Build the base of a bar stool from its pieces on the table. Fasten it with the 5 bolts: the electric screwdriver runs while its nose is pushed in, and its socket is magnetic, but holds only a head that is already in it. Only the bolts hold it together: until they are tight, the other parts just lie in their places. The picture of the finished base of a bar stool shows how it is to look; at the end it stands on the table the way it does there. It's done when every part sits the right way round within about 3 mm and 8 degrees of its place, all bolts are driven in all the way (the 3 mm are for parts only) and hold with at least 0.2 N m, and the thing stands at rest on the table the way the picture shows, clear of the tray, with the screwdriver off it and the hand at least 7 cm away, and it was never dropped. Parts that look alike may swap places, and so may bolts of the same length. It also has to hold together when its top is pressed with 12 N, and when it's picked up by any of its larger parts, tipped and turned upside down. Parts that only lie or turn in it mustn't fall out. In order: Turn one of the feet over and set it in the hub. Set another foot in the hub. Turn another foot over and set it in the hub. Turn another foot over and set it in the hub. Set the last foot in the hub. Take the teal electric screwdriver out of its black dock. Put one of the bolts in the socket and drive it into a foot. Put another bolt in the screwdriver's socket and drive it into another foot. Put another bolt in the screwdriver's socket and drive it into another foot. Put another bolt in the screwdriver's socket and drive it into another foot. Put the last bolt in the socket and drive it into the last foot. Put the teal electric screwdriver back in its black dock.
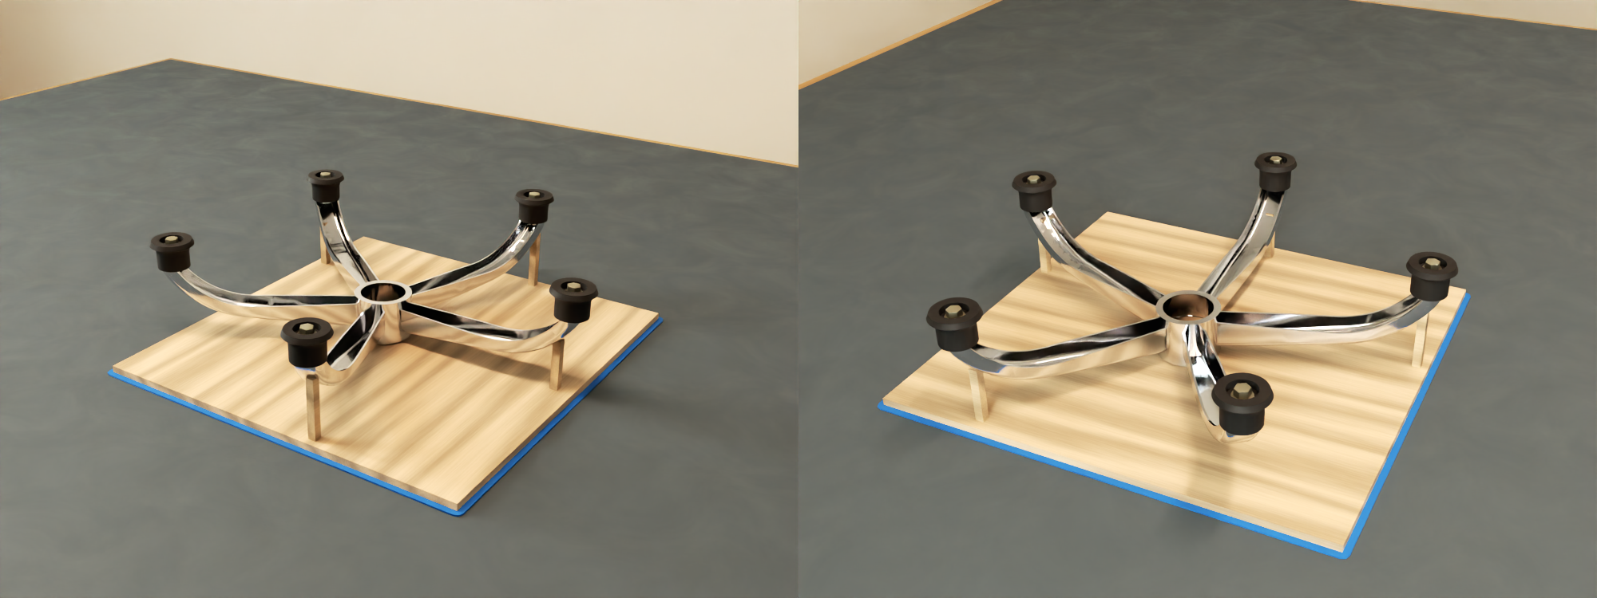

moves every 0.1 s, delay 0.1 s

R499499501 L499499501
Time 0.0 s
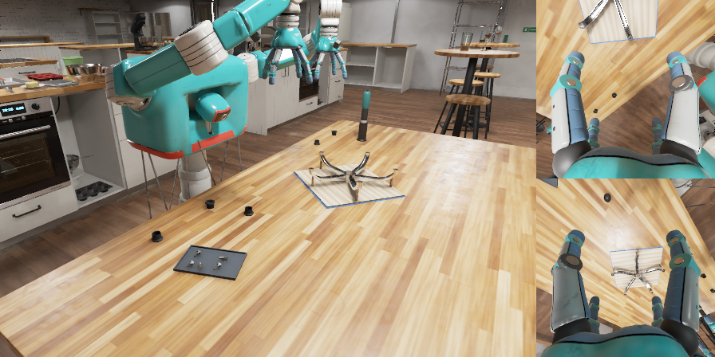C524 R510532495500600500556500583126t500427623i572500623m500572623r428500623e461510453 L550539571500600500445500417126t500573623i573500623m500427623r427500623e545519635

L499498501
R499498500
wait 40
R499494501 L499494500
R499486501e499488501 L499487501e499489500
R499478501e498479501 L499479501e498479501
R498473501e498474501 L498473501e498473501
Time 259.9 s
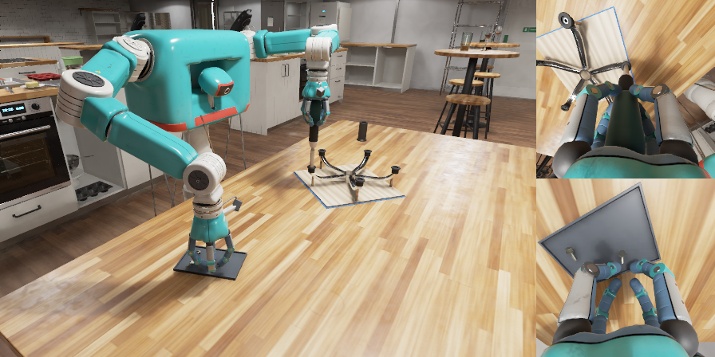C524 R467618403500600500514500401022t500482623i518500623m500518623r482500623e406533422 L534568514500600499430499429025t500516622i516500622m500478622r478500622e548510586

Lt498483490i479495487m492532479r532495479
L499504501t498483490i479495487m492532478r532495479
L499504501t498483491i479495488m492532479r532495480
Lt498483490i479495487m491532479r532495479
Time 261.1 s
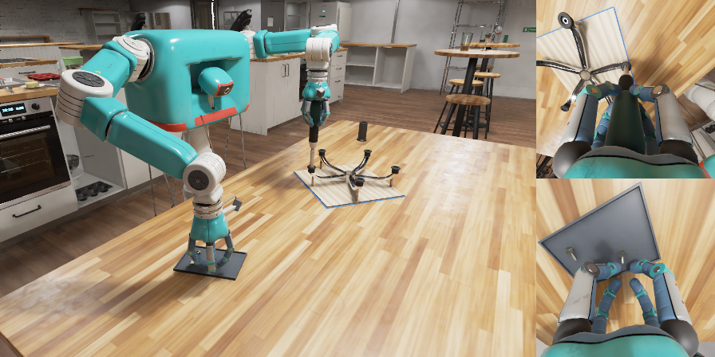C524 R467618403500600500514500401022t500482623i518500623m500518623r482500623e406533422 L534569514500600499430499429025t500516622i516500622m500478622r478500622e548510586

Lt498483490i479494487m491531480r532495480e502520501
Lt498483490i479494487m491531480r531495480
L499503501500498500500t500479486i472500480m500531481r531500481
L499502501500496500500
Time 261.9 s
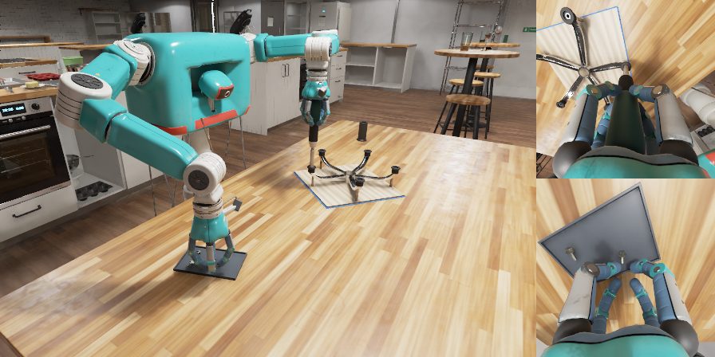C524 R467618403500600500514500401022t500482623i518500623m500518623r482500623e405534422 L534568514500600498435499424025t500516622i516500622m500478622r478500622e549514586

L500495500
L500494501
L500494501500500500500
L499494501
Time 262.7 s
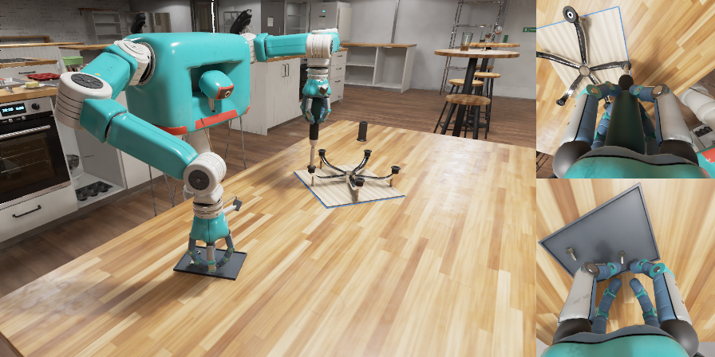C524 R468618403500600500514500401022t500482623i518500623m500518623r482500623e405534422 L535567514500600499436499423025t500516622i516500622m500478622r477500622e549513586

L499492501
L499484501
L499479501
L499479501
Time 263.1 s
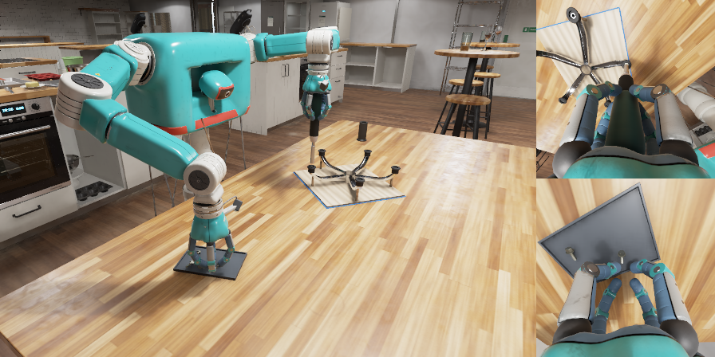C524 R468618403500600500514500401022t500482623i518500623m500518623r482500623e405534422 L535563514500600499436499423025t500516622i516500622m500478622r477500622e549511586

L499484500
L499492500
hold
hold
hold
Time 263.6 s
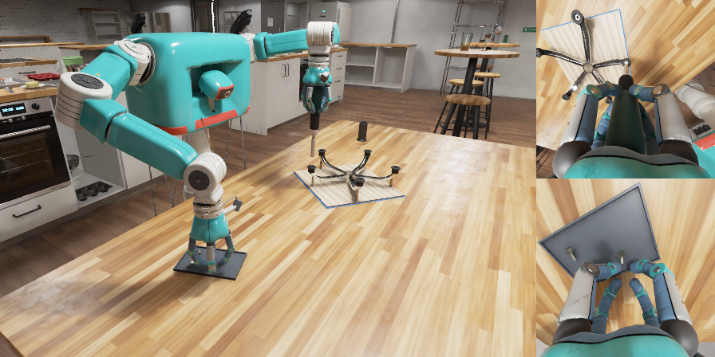C524 R468618403500600500514500401022t500482623i518500623m500518623r482500623e405534422 L535558514500600499436499423025t500516622i516500622m500478622r477500622e548508586

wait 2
L499497501
hold
Lm499532480
Lm499532480
Lm499532480
Lm499532480
Lm499532480
Li472499481m499532480
Li472499481m499532480
Li472499481m499532480
Li472499481m499532480r532499481
Li472499481m499532480r532499481
Li472499481m499532480r532499481
Li472499481m499532480
Li472499481m499532480
Li472499481m499532480
Li472499481m499532480
Li472499481m499532480
Li472499481m499532480
Li472499481m499532480
Li472499481m499532480r532499481
Li472499481m499532480r532499481
Li472499481m499532480r532499480
Li472499481m499532480r532499480
Lt500480488i472499481m499532480r532499480
Li472499481m499532480r532499481
Li472499481m499532480r532499480
Li472499481m499532480r532499480
Li472499481m499532480r532499480
Li472499481m499532480r532499480
Li472499481m499532480r532499480
Li472499481m499532480r532499480
Li472499481m499532480r532499480
Li472499481m499532480r532499480
Li472499481m499532480r532499480
Li472499481m498532480r532499480
Li472499481m498532480r532499480
Li472499481m498532479r532499480
Li472499481m498532479r532499480
Li472499481m498532480r532499480
Li472499481m498532480r532499480
Li472499481m498532479r532499480
Li472499481m498532479r532499480
Li472499481m498532479r532499480
Li472499481m498532479r532499480
Li472499481m498532479r532499480
Li472499481m498532479r532499480
Li472499481m498532479r532499480
Li472499481m498532479r532499480
Li472499481m498532479r532499480
Li472499481m498532479r532499480
Li472499481m498532479r532499480
Li472499481m498532479r532499480
Li472499481m498532479r532499480
Li472499481m498532479r532499480
R499499502 Li472498481m498532479r532498480
R500500503 Li472498481m498532479r532498480
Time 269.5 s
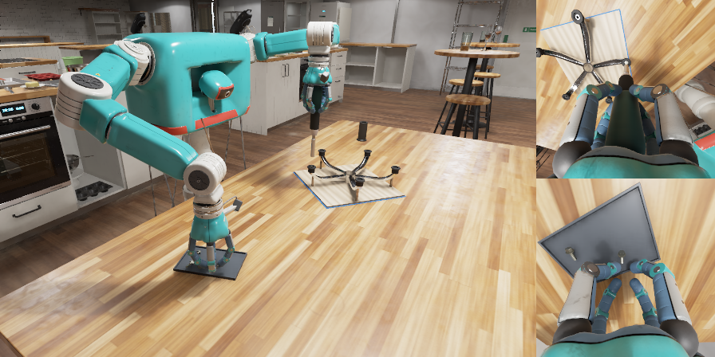C524 R468618403500600500514500401022t500482623i518500623m500518623r482500623e405534422 L535558514500600499436499423025t500516622i516500622m500478622r477500622e548508586

R501500504 Li472498481m498532479r532498480
R501500505 Li472498481m498532479r532498480
R502500505500499500500 Li472498481m498532479r532498480
R502500505 Li472498481m498532479r532498480
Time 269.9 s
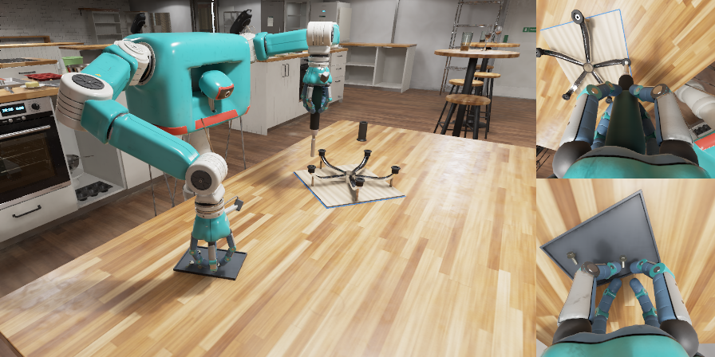C524 R468619404500600500514500401022t500482623i518500623m500518623r482500623e405534422 L535558514500600499436499423025t500516622i516500622m500478622r477500622e548508586

R502500506 Li472498481m498532479r532498480
R501500506 Li472498481m498532479r532498480
R502500505 Li472498481m498532479r532498480
R502500505 Li472498481m498532479r532498480
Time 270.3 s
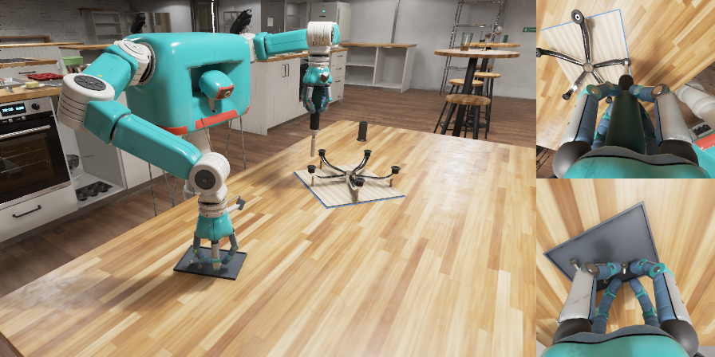C524 R469620406500600500515500401022t500482623i518500623m500518623r482500623e406534422 L535558514500600499436499423025t500516622i516500622m500478622r477500622e548508586

R502501505 Li472498481m498532479r532498480
R502501506500499500500 Li472498481m498532479r532498480
R501502504 Li472498481m498532479r532498480
R500502502 Li472498481m498532479r532498480
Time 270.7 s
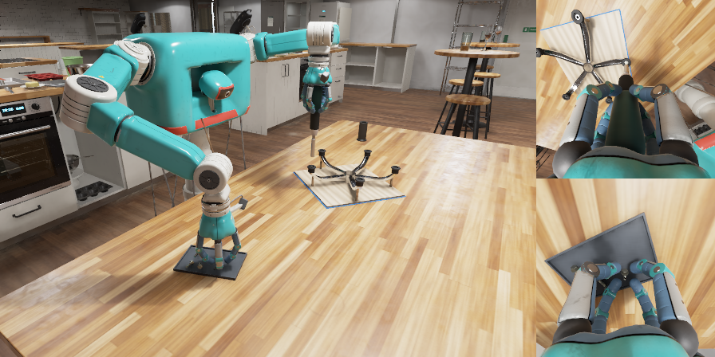C524 R471621409499600500516500401022t500482623i518500623m500518623r482500623e407535422 L535558514500600499436499423025t500516622i516500622m500478622r477500622e548508586

R499503501 Li472498481m498532479r532498480
R499503501 Li472498481m498532479r532498480
R499503501 Li472498481m497532479r532498480
R499503501 Lt499480488i472498481m497532479r532498479
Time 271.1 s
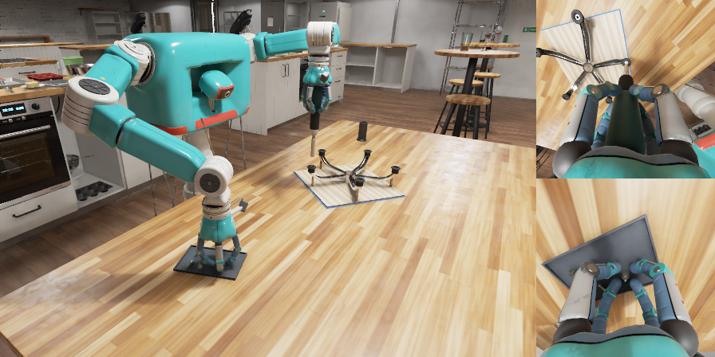C524 R471623409499600500516500401022t500482623i518500623m500518623r482500623e408536423 L535558514500600499436499423025t500516622i516500622m500478622r477500622e548508586

Lt499480488i472498481m497532479r532498479
R499498501 Lt499480488i472498481m497532479r532498479
Lt499480488i472498481m497532479r532498479
Li472498481m497532479r532498480
Li472498481m497532479r532498480
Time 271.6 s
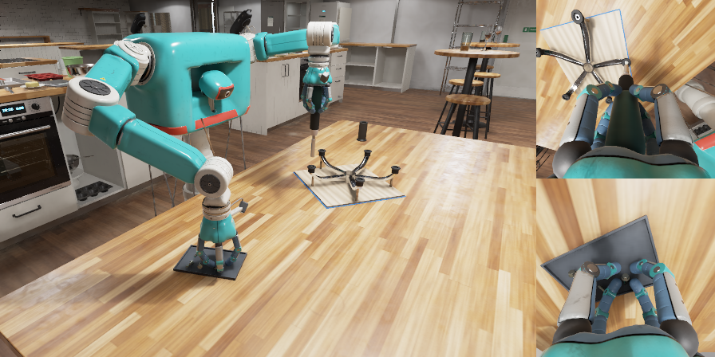C524 R471623409499600500516500401022t500482623i517500623m500518623r482500623e408537423 L535558514500600499436499423025t500516622i516500622m500478622r477500622e548508586

Lt499480488i472498481m497532479r532498479
Li472498481m497532479r532498479
Li472498481m497532479r532498479
Li472498481m497532479r532498479
Li472498481m497532479r532498479
Li472498481m497532479r532498479
Li472498481m497532479r532498479
Lt499481489i472498481m497532479r532498479
Lt499481489i472498481m497532479r532498479
R499499500 Li472498481m497532479r532498479
R499499499 Li472498481m497532478r532498479
R498499499t500505500i495500500m500495500r505500500 Li472498481m497532478r532498479
Li472498481m497532478r532498479
Rt500505500i495500500m500495500r505500500 Li472498481m497532479r532498479
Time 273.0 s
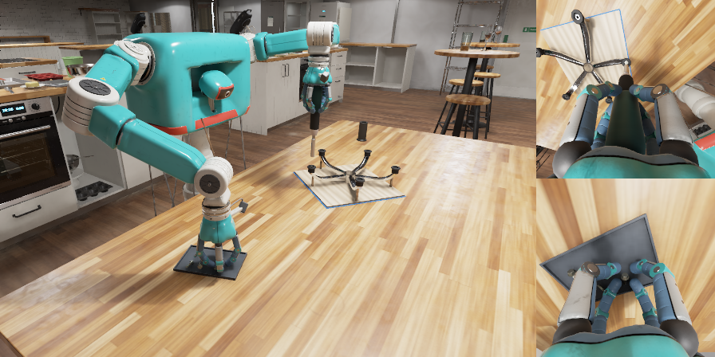C524 R470623409500600500516500401021t500483623i517500623m500517623r483500623e408537423 L535558514500600499436499423025t500516622i516500622m500478622r477500622e548508586

Rt500505500i495500500m500495500r505500500 Li472498481m497532479r532498479
Rt500505500i495500500m500495500r505500500 Li473498481m497532479r532498479
Rt500505500i495500500m500495500r505500500 Lt499481489i473498481m497532479r532498479
Rt500500499m500499500r501500500 Lt499481489i473498481m497532479r532498479
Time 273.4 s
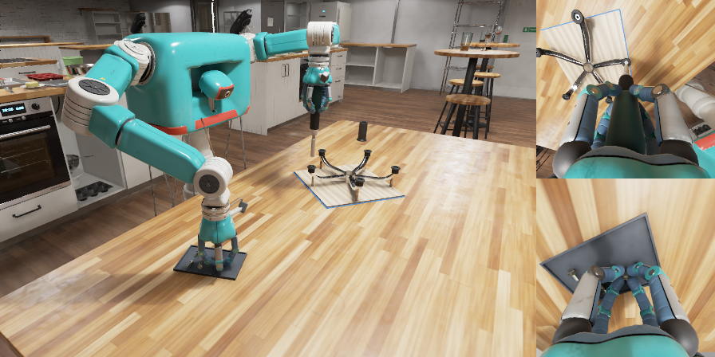C524 R470623408500600500516500401009t500489623i511500623m500512624r489500624e408536423 L535558514500600499436499423025t500516622i516500622m500478622r477500622e548508586

Rt500503498i494500497m500494497r506500497 Lt499481489i473498481m497532479r532498479
Rt500504497i493500496m500493496r507500496 Lt499481489i473498482m497532479r532498479
Ri494500496 Lt499481489i473498482m497532479r532498479
Lt499481489i473498482m497532479r532498479
